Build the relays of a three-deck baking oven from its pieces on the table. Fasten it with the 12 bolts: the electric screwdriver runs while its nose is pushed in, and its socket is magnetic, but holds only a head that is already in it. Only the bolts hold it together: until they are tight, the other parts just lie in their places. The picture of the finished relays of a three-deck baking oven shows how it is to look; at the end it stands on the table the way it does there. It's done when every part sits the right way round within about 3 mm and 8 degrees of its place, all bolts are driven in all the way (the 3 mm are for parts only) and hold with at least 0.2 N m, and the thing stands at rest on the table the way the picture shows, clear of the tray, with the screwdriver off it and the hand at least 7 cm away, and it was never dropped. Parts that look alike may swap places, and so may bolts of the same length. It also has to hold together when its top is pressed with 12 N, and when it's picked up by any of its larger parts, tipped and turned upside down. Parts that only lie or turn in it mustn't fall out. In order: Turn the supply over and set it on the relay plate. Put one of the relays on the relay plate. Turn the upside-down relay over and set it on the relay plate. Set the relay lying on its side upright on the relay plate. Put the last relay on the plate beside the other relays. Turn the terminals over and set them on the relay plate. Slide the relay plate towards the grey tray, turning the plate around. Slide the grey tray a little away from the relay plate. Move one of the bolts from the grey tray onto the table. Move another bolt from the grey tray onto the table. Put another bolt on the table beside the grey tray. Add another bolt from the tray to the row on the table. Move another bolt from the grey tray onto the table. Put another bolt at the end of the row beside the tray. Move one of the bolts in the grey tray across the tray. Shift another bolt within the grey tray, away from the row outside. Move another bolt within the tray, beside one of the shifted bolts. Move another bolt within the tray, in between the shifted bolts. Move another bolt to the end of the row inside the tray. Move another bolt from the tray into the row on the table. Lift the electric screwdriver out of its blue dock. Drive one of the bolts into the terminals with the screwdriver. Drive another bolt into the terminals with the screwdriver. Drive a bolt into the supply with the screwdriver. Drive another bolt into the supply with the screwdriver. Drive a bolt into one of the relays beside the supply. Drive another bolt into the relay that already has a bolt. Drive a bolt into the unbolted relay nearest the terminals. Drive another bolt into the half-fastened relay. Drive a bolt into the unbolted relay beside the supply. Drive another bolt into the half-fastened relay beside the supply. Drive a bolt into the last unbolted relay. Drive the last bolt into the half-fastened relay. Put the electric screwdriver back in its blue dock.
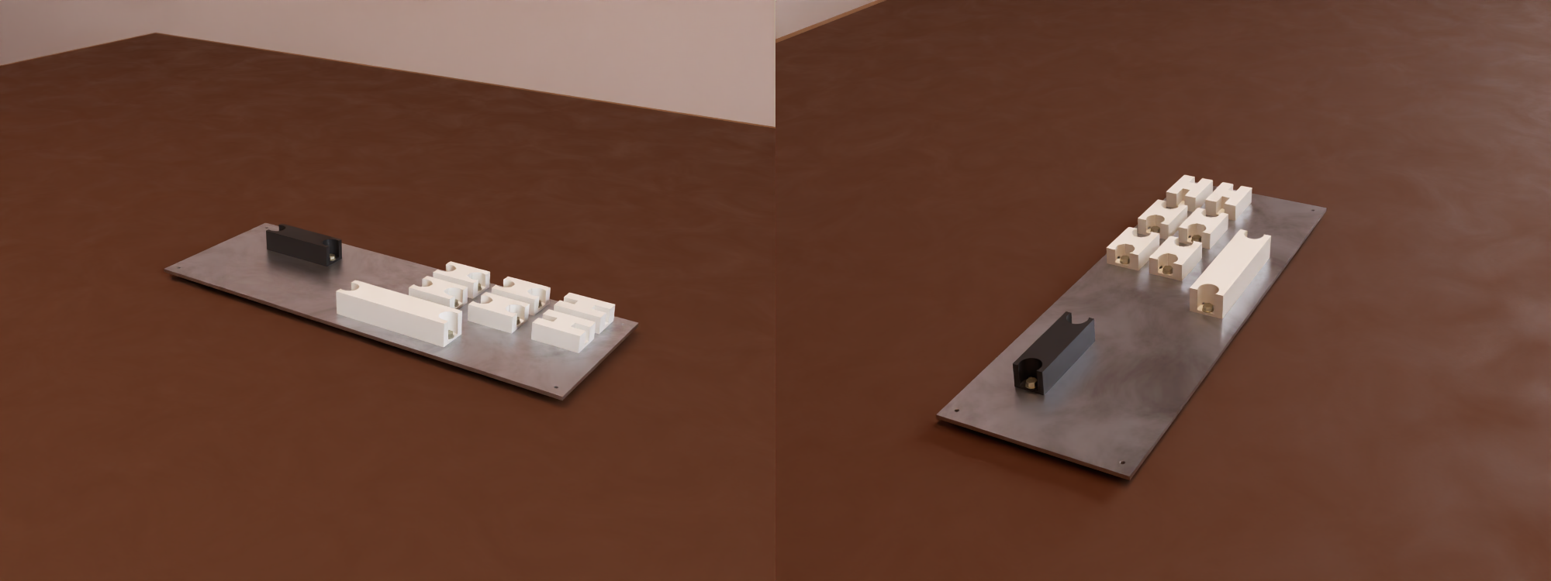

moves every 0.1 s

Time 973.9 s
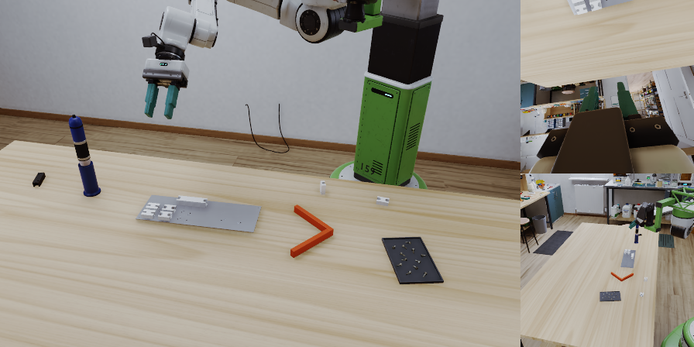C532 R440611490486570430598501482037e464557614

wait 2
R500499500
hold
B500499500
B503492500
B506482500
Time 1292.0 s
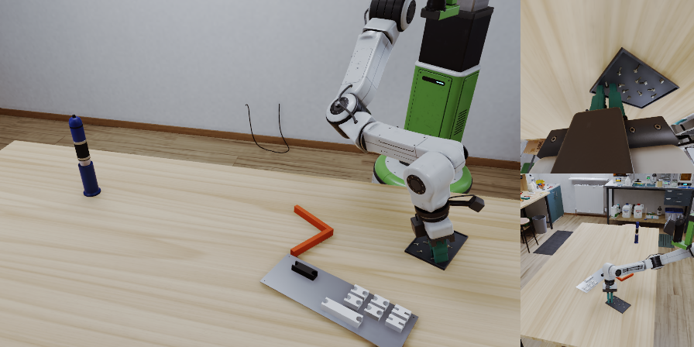C532 R602679445531595501496500600011e558627526

hold
hold
hold
hold
hold
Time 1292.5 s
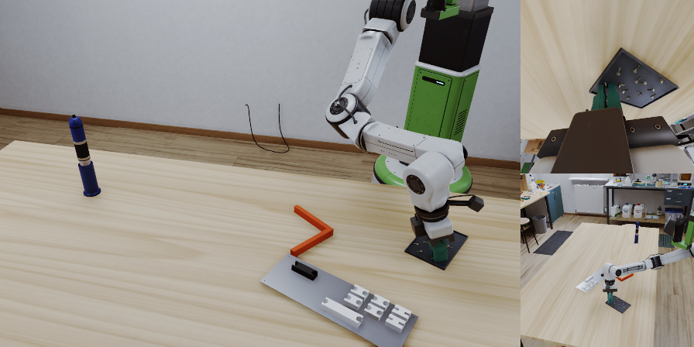C532 R602679445531595501496500600007e558628526

hold
hold
R500499500500500500497
R500497500
R500494500
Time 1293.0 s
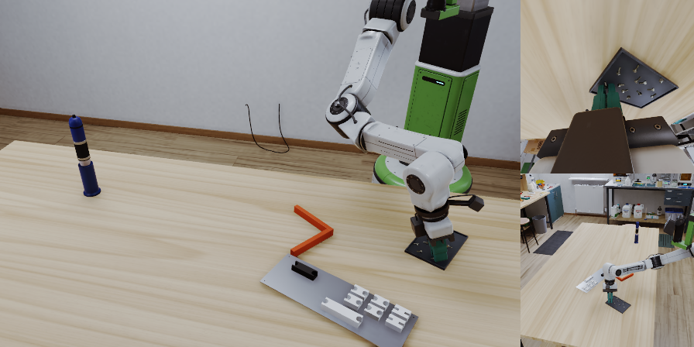C532 R602678445531595501496500600006e558627526

R500492500
R500493500
R500496500
hold
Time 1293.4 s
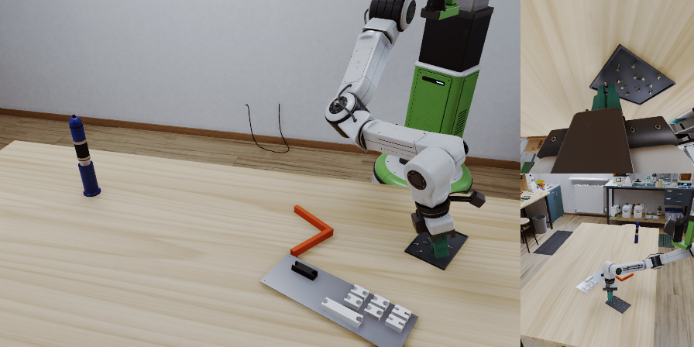C532 R602676445531595501496500600006e558627526

hold
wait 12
R500498501500499500500
R501497502499496501500
R502496504497490502500e495496499
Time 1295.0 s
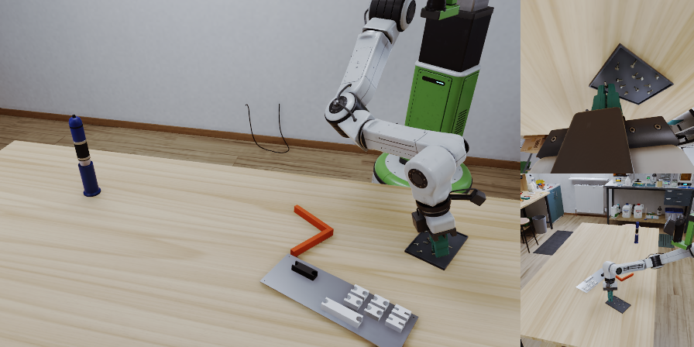C532 R603675446530595502492501600006e558627526

R504495506496484502500
R507494508495476503500
R512494510494470504500
R514495512494466505500
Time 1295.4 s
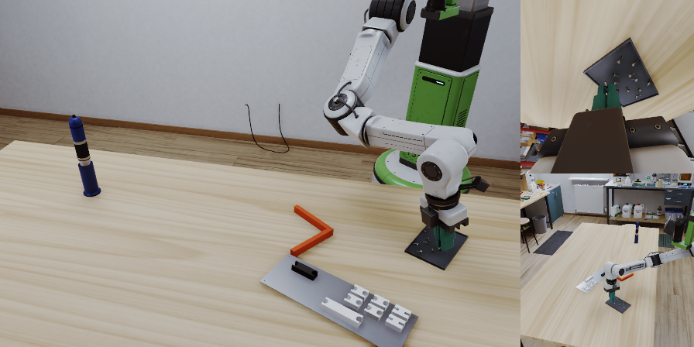C532 R606673449524597504456507589006e556625525

R513495512495465505500e499490493
R512497513496464505500
R510498515496464505500
R509499518498464505500e498491496
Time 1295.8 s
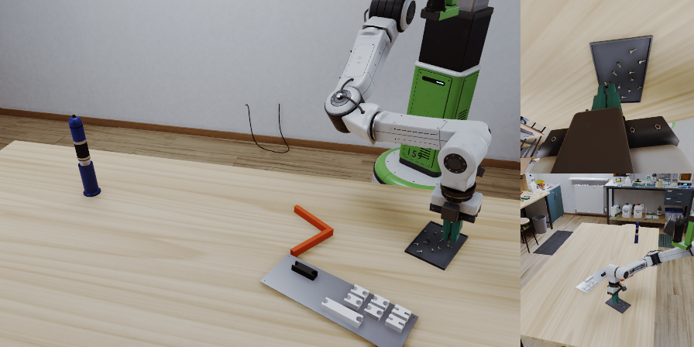C532 R611672455513599508416507554006e556621522

R505499520499464505500
R503500521500464504500
R500502523502463504500
R496502524503463505500e494491498
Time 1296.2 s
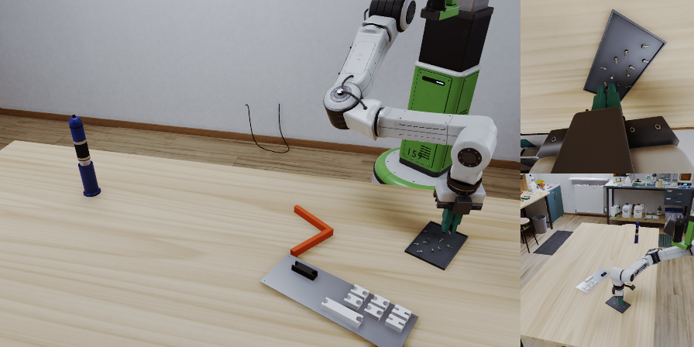C532 R612672464501599512400501503006e555618521

R493502525504463505500e488481496
R489503528506464504500e486477495
R486503529507464504500e487478497
R487504527508466504500e490476495
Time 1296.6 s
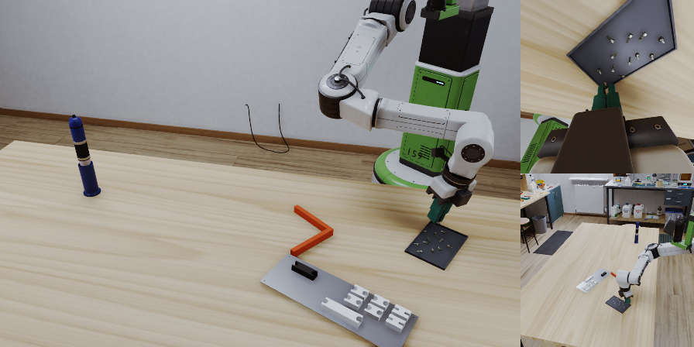C532 R607674476487598517413497452006e549610520

R488506523508470504500e494479494
R491508517507477503500
R495508512506484502500
R498508506504490501500
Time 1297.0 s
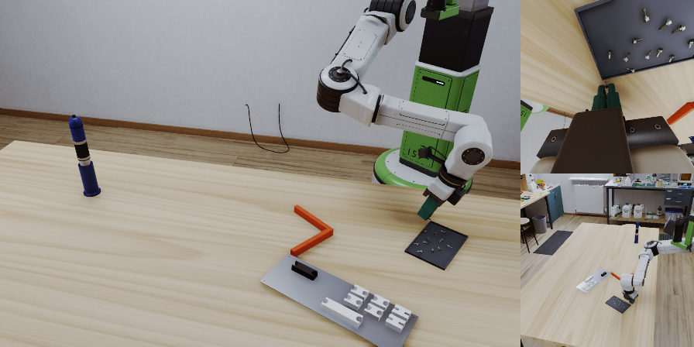C532 R604677483477595521432500427006e548605519

R499507502
R500506500
R500504500
hold
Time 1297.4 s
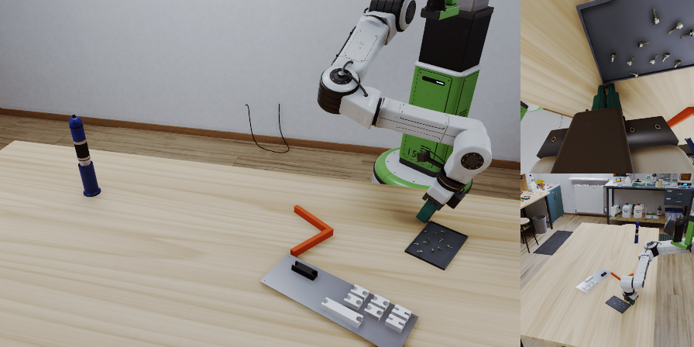C532 R604680483477595521433500426006e549606519

hold
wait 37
R500500500499500500505
hold
R500500501500500500500
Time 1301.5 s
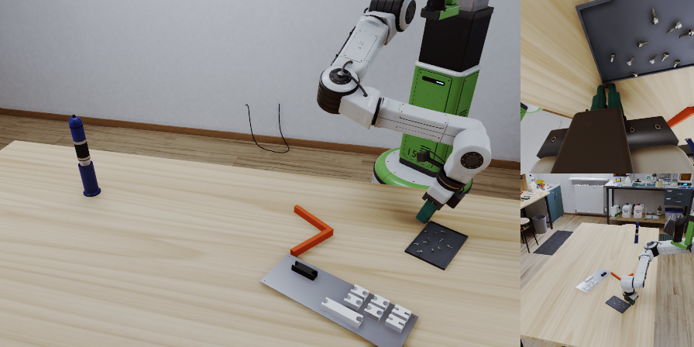C532 R604680483477595520433500426011e548606519

hold
R500499500
R500497500
R500494499
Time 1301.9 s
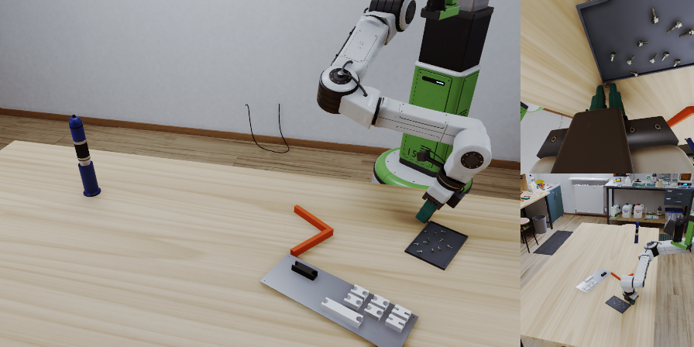C532 R604679483477595521433500426011e548606519

R501491498500499500500
R502489494500498501504
R504487488501496502500
R507487479502492502500
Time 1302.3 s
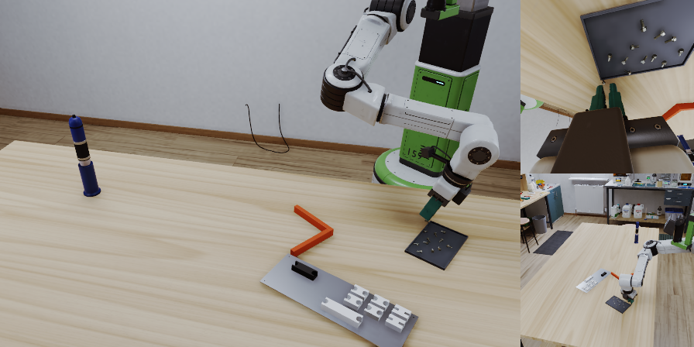C532 R605674479474594521436499423011e550604517

R508490469502489503500e527484480
R510494463502486505500
R512498460503485505500
R512502462503486505500
